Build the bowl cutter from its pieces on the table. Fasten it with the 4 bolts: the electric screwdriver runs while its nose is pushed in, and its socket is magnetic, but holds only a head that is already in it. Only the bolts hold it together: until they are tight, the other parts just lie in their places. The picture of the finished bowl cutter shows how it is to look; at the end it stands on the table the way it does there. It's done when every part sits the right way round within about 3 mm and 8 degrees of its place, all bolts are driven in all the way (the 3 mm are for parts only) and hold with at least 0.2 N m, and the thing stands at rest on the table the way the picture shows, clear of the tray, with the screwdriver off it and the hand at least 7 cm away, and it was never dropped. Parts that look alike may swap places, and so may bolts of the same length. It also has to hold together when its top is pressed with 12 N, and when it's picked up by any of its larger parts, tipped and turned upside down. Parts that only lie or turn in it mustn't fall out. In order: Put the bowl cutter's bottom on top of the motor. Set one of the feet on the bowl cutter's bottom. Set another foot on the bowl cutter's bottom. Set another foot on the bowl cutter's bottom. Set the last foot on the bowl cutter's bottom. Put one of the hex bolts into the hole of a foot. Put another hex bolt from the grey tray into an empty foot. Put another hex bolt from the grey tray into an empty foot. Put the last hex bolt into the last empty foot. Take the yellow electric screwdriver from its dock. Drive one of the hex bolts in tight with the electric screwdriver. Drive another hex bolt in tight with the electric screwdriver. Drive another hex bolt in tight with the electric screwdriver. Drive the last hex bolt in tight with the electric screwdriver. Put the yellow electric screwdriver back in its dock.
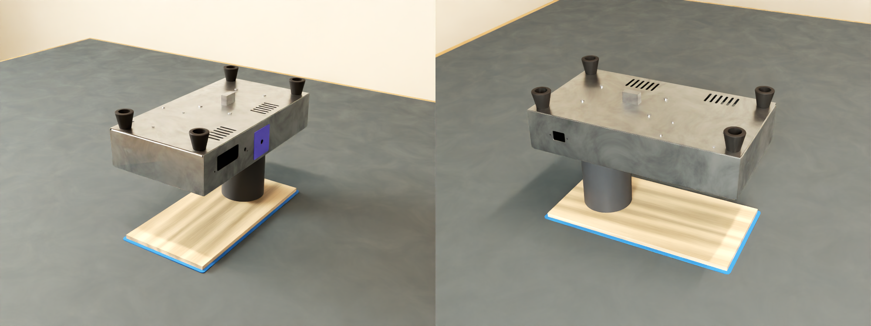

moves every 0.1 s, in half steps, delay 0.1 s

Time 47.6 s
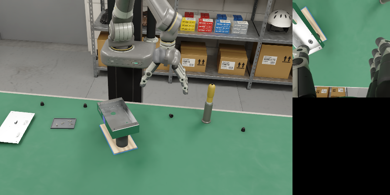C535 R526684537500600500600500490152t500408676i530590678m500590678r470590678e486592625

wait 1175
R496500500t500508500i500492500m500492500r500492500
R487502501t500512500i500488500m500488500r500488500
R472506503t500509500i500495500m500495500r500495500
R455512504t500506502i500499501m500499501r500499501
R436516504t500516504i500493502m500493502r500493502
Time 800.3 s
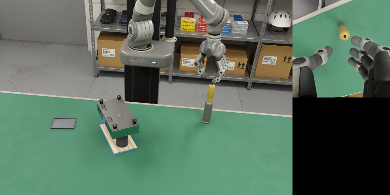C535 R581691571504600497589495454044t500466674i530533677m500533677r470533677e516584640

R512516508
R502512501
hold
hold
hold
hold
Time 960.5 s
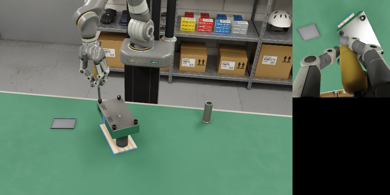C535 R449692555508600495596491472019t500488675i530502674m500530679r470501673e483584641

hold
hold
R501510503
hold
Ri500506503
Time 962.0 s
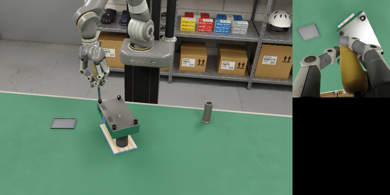C535 R449693555508600495596491472019t500488675i530502674m500530679r470501673e483584641

hold
hold
hold
Re507500493
hold
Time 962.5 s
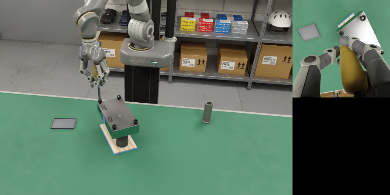C535 R449693555508600495596491472019t500488675i530502674m500530679r470501673e483584641

R502506501
R502502501
R502500501
R502498501
hold
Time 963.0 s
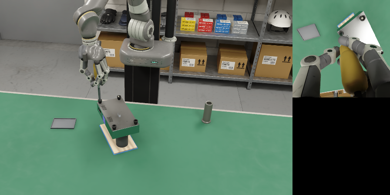C535 R449692555508600495596491472019t500488675i530502674m500530679r470501673e484584641

hold
R499506502
R499510502
R500512500
R502514501
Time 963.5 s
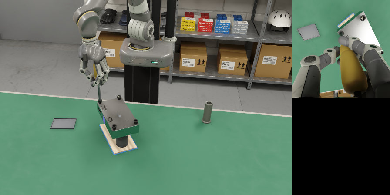C535 R449692555508600495596491472019t500488675i530502674m500530679r470501673e484583641

Ri500506503
hold
Ri500504502
hold
hold
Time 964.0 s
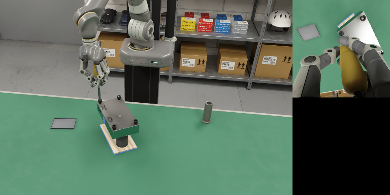C535 R449693555508600495596491472019t500488675i530502674m500530679r470501673e484584640

hold
hold
hold
hold
hold
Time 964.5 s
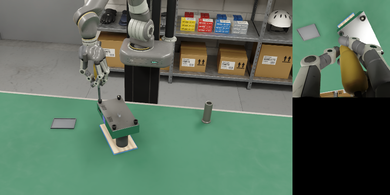C535 R449693555508600495596491472019t500488675i530502674m500530679r470501673e484584640

hold
hold
R500508500
R500504500
R502500501
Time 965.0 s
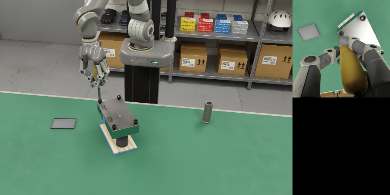C535 R449693555508600495596491472019t500488675i530502674m500530679r470501673e484584640

R502496501
R502490501
R500486500
R500476500
R500472500
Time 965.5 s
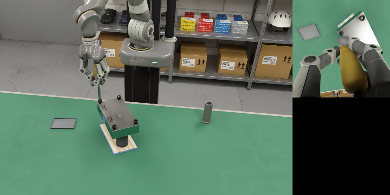C535 R449691555508600495596491472019t500488675i530502674m500530679r470501673e484583641

R498476496
R495480492
R497486493
R499490494
hold
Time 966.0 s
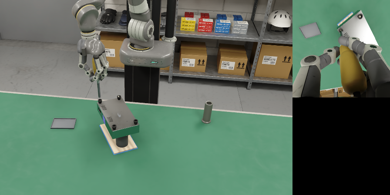C535 R449685554508600495596491472019t500488675i530502674m500530679r470501673e485583642

hold
hold
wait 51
R503498502
R511496505500496500500
R526492507497490501500
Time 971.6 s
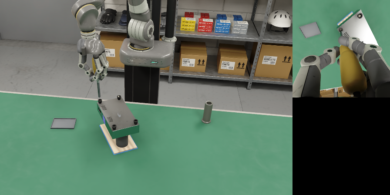C535 R449684554508600495596491472019t500488676i530502674m500530679r470501673e485583642

R544490513497482501500
R560488517496476502500
R574490521496470502500
R573494523497474501500
R559504519498486499500
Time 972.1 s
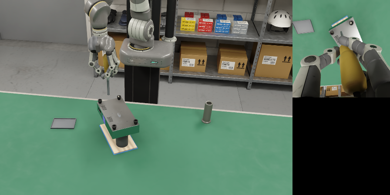C535 R463682557507600494599492491019t500488676i530502674m500530679r470501673e491580650

R537514512
R518516505
R504512500
hold
hold
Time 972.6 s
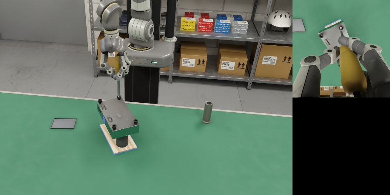C535 R472686560508599493600492497019t500488676i530502674m500530679r470501673e494580653

hold
hold
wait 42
R500498500500498500500
R501498503500492500500
R501500506500486500500
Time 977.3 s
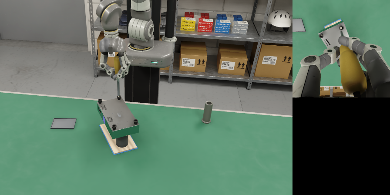C535 R472686560508599493600492497019t500488676i530502674m500530679r470501673e494580653

R502502511497472501500
R503504514496460500500
R503506514497466498500
R501508510498480499500
R500504504500492500500
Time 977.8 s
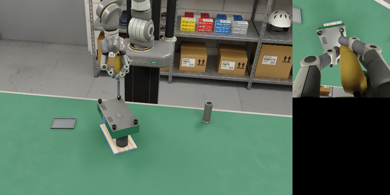C535 R473687562510599493597492524019t500488676i530502674m500530679r470501673e494579654

R501502503
hold
hold
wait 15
R500500500
R500504500
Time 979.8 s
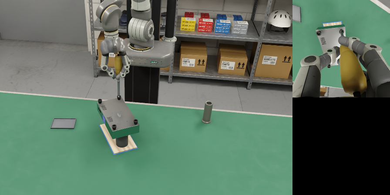C535 R473688563510599494596492527019t500488676i530502674m500530679r470501673e494579654

R500504500
R500502500m500465486
hold
R502500501
hold
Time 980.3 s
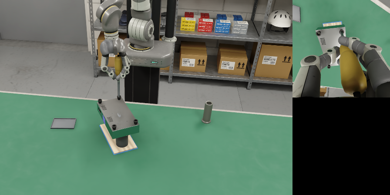C535 R473689563510599494596492527019t500488675i530502674m500530679r470501673e494580654

R502498501
hold
hold
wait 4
R500500500
hold
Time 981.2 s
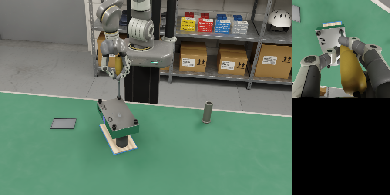C535 R473689563510599494596492527019t500488676i530502674m500530679r470501673e494579654

R502502501
R502502501
R499502502
hold
R500502500
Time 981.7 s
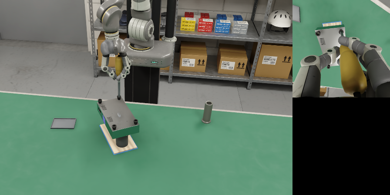C535 R473689563510599494596492527019t500488675i530502674m500530679r470501673e494579654

hold
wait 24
R500500500
R500498500
R500496500
R500494500
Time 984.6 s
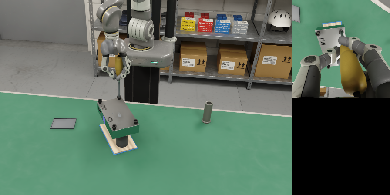C535 R473689563510599494596492527019t500488676i530502674m500530679r470501673e494580654

R500494500
R499494502
hold
R501498503
R502500504
